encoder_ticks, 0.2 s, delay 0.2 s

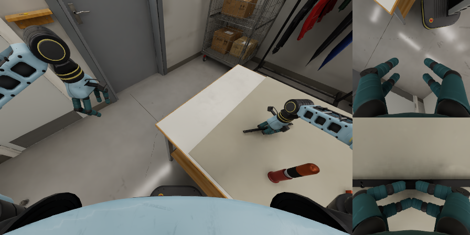R joints 61 72 -86 73 88 -65 81, 444 -516 -1, 0 -1 -100, 17 -99 1, 12, tips 19 -15 107, 19 13 107, -19 5 107, -19 -5 107. L joints 75 69 -60 114 92 -107 34, 422 302 251, 0 1 -100, -98 18 0, 50, tips 19 33 131, 19 -33 131, -19 -33 131, -19 33 131. Torso joints 673. Base. Head 0 55. Camera 125 -1 602, 57 0 -82, 0 -100 0
2745,2872,1069,2877,3052,1310,2968,12,19,-15,107,19,13,107,-19,5,107,-19,-5,107,2906,2835,1361,3347,3091,835,2430,50,19,33,131,19,-33,131,-19,-33,131,-19,33,131,673,0,0,2048,2048,2675

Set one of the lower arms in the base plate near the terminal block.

2747,2875,1071,2881,3052,1307,2968,0,19,-7,102,19,3,100,-19,-5,98,-19,6,98,2906,2836,1361,3347,3091,835,2430,50,18,33,131,19,-33,131,-19,-34,131,-19,33,131,673,0,0,2048,2047,2675
